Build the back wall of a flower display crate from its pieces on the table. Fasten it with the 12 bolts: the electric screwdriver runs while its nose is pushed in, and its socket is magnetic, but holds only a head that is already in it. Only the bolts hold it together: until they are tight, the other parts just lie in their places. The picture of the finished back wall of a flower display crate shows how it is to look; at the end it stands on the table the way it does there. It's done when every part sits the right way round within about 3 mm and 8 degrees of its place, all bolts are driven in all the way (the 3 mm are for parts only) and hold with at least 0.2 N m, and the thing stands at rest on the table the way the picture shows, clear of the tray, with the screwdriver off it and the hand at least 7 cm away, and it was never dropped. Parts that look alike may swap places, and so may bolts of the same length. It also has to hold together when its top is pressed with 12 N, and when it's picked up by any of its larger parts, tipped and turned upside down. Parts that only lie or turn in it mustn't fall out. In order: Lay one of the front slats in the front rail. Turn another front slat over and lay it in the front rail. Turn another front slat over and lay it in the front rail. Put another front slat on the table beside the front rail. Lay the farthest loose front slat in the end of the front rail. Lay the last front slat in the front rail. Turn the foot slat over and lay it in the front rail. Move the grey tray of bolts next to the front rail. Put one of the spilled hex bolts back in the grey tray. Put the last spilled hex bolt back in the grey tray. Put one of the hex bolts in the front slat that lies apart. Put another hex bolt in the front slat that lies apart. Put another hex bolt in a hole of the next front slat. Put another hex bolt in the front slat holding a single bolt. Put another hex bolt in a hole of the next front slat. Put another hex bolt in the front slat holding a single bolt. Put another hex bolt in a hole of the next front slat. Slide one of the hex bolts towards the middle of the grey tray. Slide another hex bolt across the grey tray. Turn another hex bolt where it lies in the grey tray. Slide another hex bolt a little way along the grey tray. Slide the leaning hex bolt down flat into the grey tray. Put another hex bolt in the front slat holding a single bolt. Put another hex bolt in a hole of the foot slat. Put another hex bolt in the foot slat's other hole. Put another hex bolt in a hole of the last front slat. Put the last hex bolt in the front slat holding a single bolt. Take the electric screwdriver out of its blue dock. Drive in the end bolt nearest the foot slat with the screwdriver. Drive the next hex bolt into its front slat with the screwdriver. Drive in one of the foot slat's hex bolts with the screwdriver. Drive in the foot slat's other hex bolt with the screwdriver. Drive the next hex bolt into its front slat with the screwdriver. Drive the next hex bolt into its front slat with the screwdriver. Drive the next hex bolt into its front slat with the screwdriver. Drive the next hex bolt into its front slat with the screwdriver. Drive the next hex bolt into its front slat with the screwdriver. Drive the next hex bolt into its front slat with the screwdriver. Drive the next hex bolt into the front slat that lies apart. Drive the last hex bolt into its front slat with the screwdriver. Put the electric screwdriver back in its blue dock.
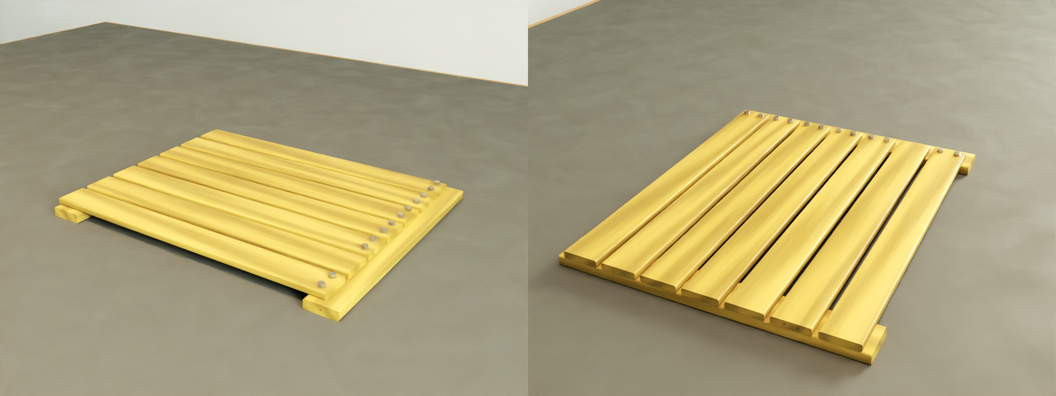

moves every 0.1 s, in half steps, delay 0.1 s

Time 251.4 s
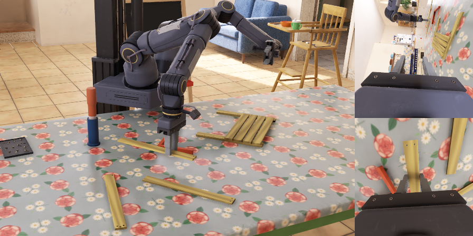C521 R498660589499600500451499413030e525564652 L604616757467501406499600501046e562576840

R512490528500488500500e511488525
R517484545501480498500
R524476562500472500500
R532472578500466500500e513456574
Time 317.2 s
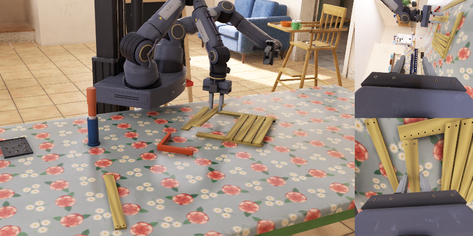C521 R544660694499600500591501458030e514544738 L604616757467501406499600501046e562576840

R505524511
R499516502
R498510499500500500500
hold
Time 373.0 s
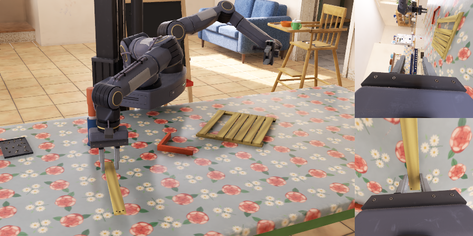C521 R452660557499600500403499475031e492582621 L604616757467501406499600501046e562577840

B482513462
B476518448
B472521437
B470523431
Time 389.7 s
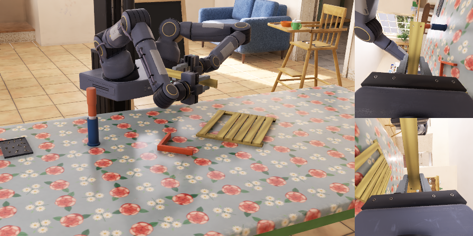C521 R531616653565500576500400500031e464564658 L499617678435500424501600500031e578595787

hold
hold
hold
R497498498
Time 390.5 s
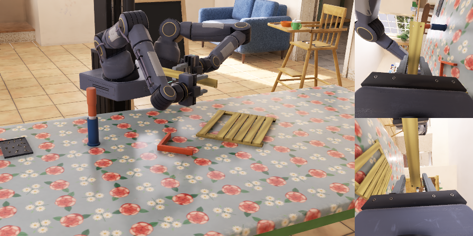C521 R528617649565500576500400500046e461566657 L499617679435500424501600500031e577594787

R473500473e475518484
R485500487
hold
hold
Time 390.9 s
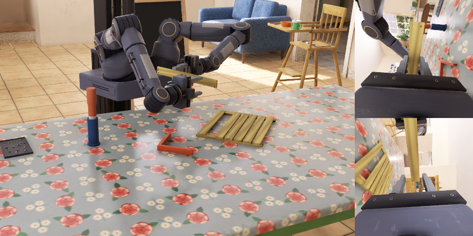C521 R523617644565500576499400500046e456569653 L499617678435500424501600500031e577594787

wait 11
L501498506
L503498510501502498500
L508502516505506496500
L515508521509510492500
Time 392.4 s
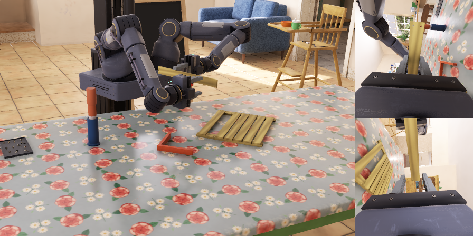C521 R524617644565500576499400500046e456569653 L500617679434501425502600500031e578593787

L527514525515518483500
L538518526523528475500
L547522524530536465500
L554528525532542456500
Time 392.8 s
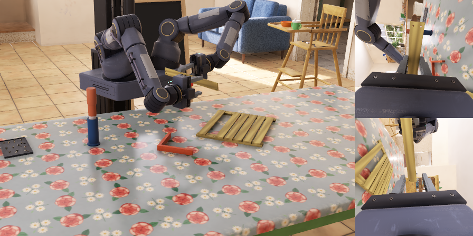C521 R524617644565500576499400500046e456569653 L506620684425520437516598512031e572569785

L559536524531544451500
L564544525528544448500
L565550523525544446500
L568554522520546443500
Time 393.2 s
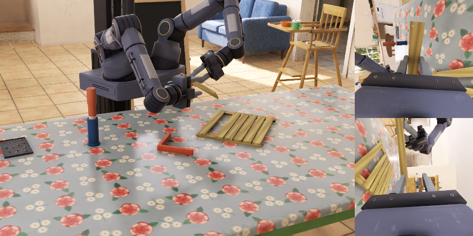C521 R524617644565500576499400500046e456569653 L519628689424557469553582521031e559551773

L569556521515546442500
L571560518510546443500
L571564515504544444500
L571566515501546441500
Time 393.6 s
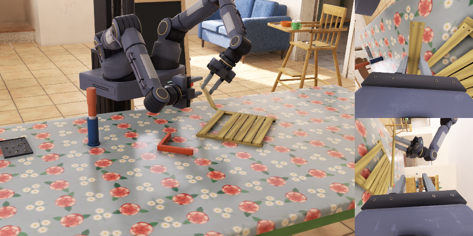C521 R524617644565500576499400500046e456569653 L534640693448585497585552505031e550549761

L568566512495544442500
L564570507492542447500
L556568504490536456500
L544562500490530466500
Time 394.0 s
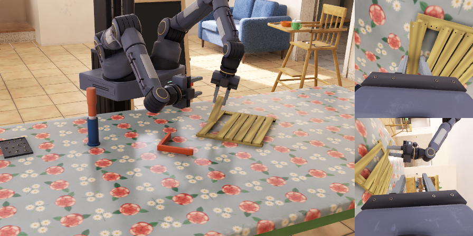C521 R523617644565500576499400500046e456569653 L548654695485599505596516476031e543549754

L530550500492520477500
L516538502495512486500
L505526504
L502514504
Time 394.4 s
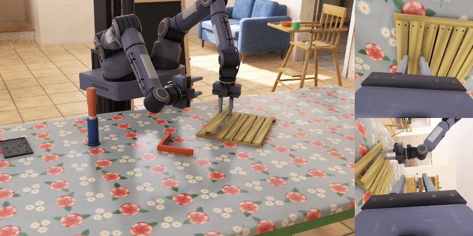C521 R524617644565500576499400500046e456569653 L554664694500600502593501463031e541552750

L500508503498500499500
hold
L499500502
hold
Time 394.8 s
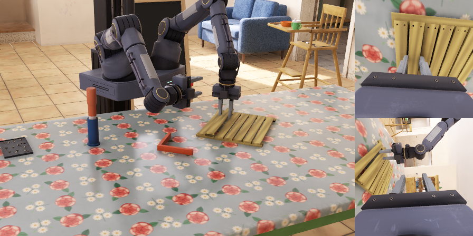C521 R523617644565500576499400500046e456569653 L554666694501600501593500463031e541553749

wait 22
L500502503
L499504502499500502500
L499506502
L499506502
L499506502
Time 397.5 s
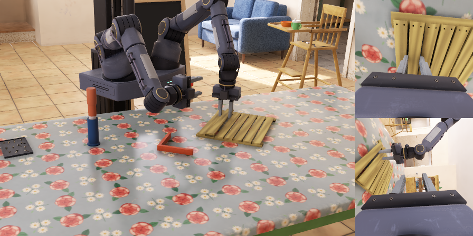C521 R524617644565500576499400500046e456569653 L554667694500600501593500463031e542553749

hold
L500500503
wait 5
L499498502500500500515
L499498502500500500506
hold
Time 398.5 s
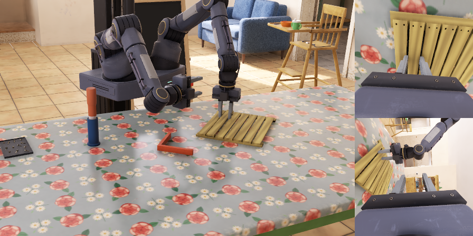C521 R524617644565500576499400500046e456569653 L554668694500600501593500463031e542554749

hold
hold
hold
hold
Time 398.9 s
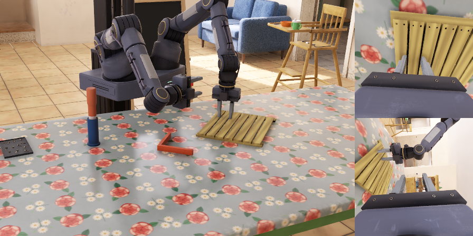C521 R523617644565500576499400500046e456569653 L554668694500600501593500463037e542554749

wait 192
R499498502 L500498503
R492498497e492506494 L500492503
R484500491499500502540 L501484506
R471502482495502504540e471508489 L503470512499496502500
R458502472491502508540 L507458520499490502500
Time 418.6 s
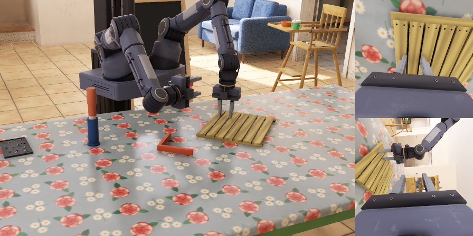C521 R522617642565500576500400500046e454569652 L554666694500600501593500463037e542553749

R440498461486504512540 L514442532500482500500
R429496458482506514540 L518434540500476500500
R416498456480506517540 L523428557500470500500
R408500453477506521533 L528426567500464500500
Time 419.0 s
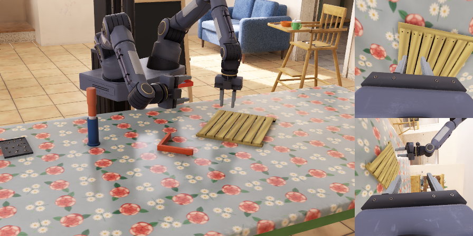C521 R510618634567512573508401509077e447567652 L556655700500600500597500475037e541545757

R402500451476508522500 L533424574500462500500
R401504452478508523500 L533428574500462500500
R402506455478506523500 L534434575502460501500
R398508457478506523500 L536436576502458501500
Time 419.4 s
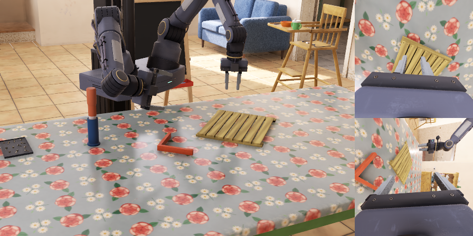C521 R491618624567534566524406524110e439561653 L563640714500600500600500501037e539533772

R400510464479506522500 L538440580500458500500
R401514472482506521500 L541444582501458498500
R399520478483506520500 L543448584500456500500
R397526482483506520500 L546450586500454500500
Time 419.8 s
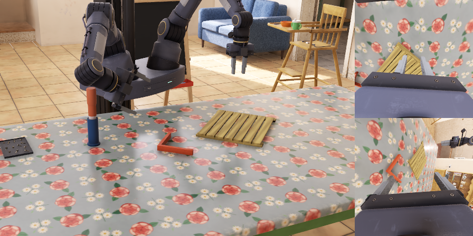C521 R469621615563553557540415536110e432558654 L571627730500600500595500531037e536525786

R399526488483506520500 L547454584502454501500
R398526490483506520500 L549456583502454501500
R394526489483506520500 L545462588500452500500
R393526486485506521500 L538468590501452498500
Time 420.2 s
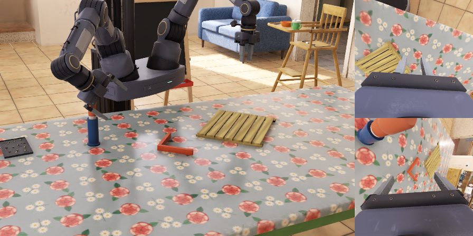C521 R448627612557568546553427543110e425555655 L581617748500600500579500561037e533521798

R392522488483506523500 L535476590501452498500
R392522488483506523500 L533480586500452500500
R397522492485506521500 L530482574500458500500
R392528495483506523500e483498503 L529484561500466500500
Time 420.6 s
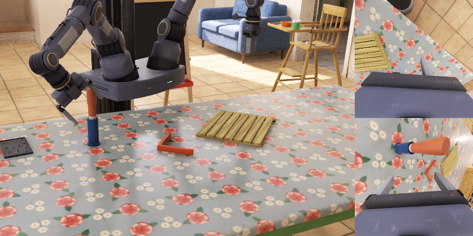C521 R425632609547581535565441548110e420554656 L588612766500600500553500585037e530520806

R392530502483506523500 L521488543500478500500
R391534510482506524500 L513492529501486498500
R395540518484506525500 L505496514
R395544522484508525500 L501498506500498500500
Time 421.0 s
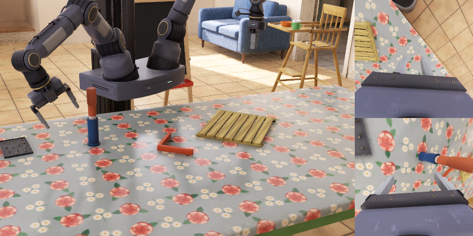C521 R403639608535591524575458551110e416553657 L593609775500600500536500593037e529519809

R396548523484508525500
R396546520484506525500
R400542521484506525500
R405540522487506525500
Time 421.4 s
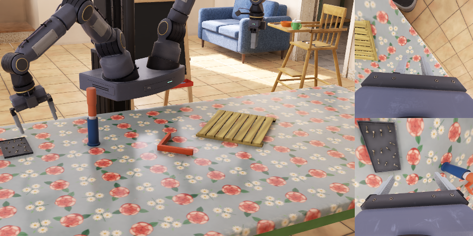C521 R381649612519598512583478551110e411552659 L593609776500600500535500594037e529519809

R420530518489506522500
R435522514490504517500e495506496
R456514510491504513500
R471508509496502509500
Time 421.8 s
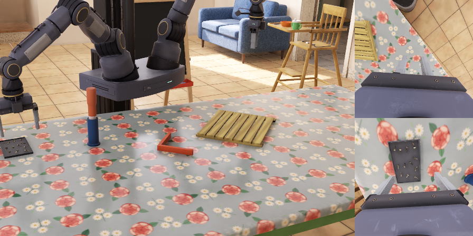C521 R363656616504600503587495548110e408554659 L593609776500600500535500594037e529519809

R488504506
R495500504499500502500 L500500503
hold
hold
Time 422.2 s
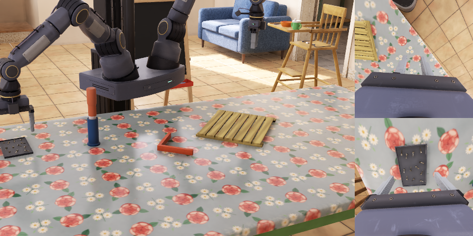C521 R360658617500600500588500548110e408554659 L593609776500600500535500594037e529519809

hold
hold
hold
hold
hold
hold
hold
R500498503
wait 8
R499502502
R498510503
